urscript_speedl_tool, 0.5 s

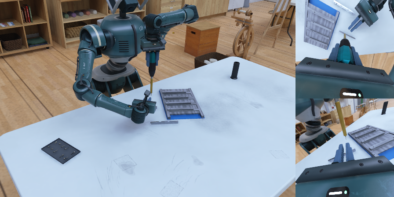R 19 718 1221, 20 17 96, 98 0 -21, 9. L 36 536 1267, 0 100 0, -95 0 -30, 34. Base. Camera 1575, 1 50 86, 100 -3 0

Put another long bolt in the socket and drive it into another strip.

speedl(in_tool([-0.029, -0.137, -0.184, -0.05, -0.65, 0.24]), a=5) # right
rq_move(233) # right
speedl(in_tool([-0.120, -0.113, 0.034, 0.00, 0.00, 0.00]), a=5) # left
rq_move(254) # left
set_base([0.000, 0.000, 0.000])
